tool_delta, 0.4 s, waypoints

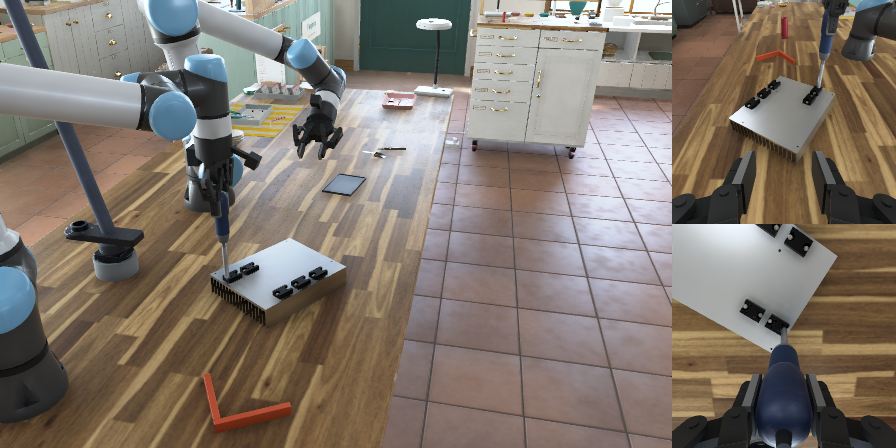R -242 540 1152, 0 100 -1, -23 -1 -97, 34. L -62 548 1479, -19 44 -88, -98 1 22, 44. Camera 781, 0 46 89, 100 0 0

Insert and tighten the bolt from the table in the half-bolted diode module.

R500500504500500500490 L500500500
